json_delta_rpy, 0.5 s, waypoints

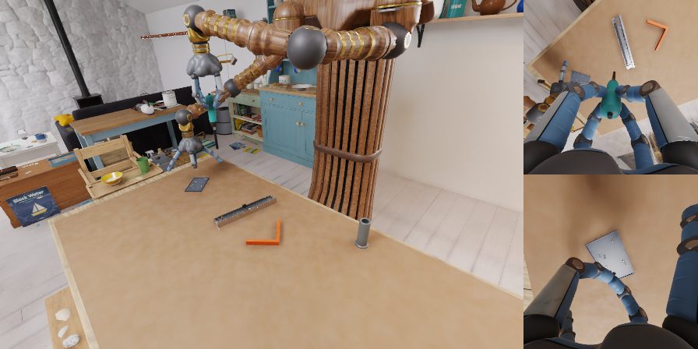R 571 -530 107, 0 1 -100, 53 85 1, 0, tips 0 -8 163, 140 0 162, 0 7 162, -140 0 163. L 605 -215 506, -3 -4 -100, -19 98 -3, 29, tips 0 25 178, 23 0 179, -1 -23 178, -26 1 177. Base. Camera 1161 658 737, -59 -65 -49, -71 70 -7

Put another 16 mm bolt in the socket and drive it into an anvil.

{"right": {"position": {"x": 8.6, "y": 76.5, "z": 27.4}, "rotation": {"roll": 17.3, "pitch": 9.8, "yaw": -30.7}, "thumb": {"thumb_x": 0.0, "thumb_y": -0.2, "thumb_z": -0.6}, "middle": {"middle_x": 0.0, "middle_y": -1.8, "middle_z": -1.0}, "ring": {"ring_x": -0.7, "ring_y": 0.0, "ring_z": -0.5}}, "left": {"position": {"x": 0.0, "y": -0.2, "z": 1.0}, "grip": 0.07, "thumb": {"thumb_x": 0.0, "thumb_y": -30.9, "thumb_z": -19.2}, "index": {"index_x": -40.1, "index_y": -0.7, "index_z": -28.3}, "middle": {"middle_x": 0.0, "middle_y": 42.1, "middle_z": -30.2}, "ring": {"ring_x": 44.0, "ring_y": -1.9, "ring_z": -33.0}}}
